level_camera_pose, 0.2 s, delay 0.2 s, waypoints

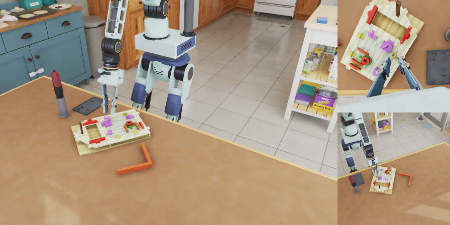R -266 702 1119, -10 97 -22, -94 -2 35, 24. Base. Camera 773, 0 54 84, 100 0 0
R433676530490597478406498535024 B500500500

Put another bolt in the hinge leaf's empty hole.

R430662533503599485412510547040
